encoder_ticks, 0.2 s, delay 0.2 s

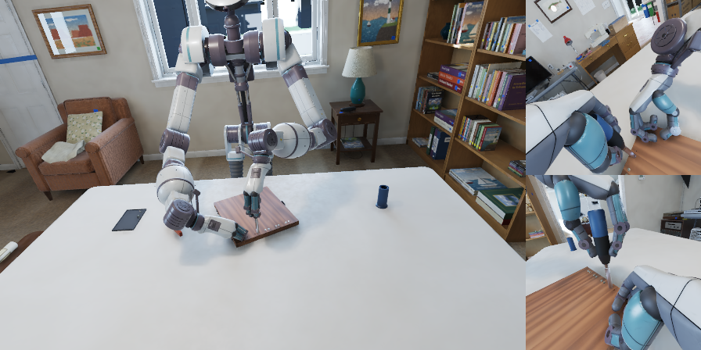R joints 49 12 -37 50 84 -79 -38, 673 6 20, -56 32 -77, 50 87 0, 0, tips 25 44 133, 27 73 135, 9 55 93. L joints 35 24 -35 104 18 -78 29, 684 88 135, -1 0 -100, -98 17 1, 21, tips 21 -38 153, 35 -80 155, 8 -77 154. Torso joints 562. Base. Camera 1546 199 760, -87 -7 -49, -4 100 -9
2601,2188,1632,2622,3008,1154,1620,0,25,44,133,27,73,135,9,55,93,2449,2322,1646,3226,2258,1160,2380,21,21,-38,153,35,-80,155,8,-77,154,562,0,0,2048

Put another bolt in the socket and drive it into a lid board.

2600,2187,1632,2620,3008,1155,1618,0,24,44,133,27,73,135,9,55,92,2459,2322,1651,3237,2265,1139,2380,6,26,-70,141,31,-60,148,8,-64,148,563,0,0,2048
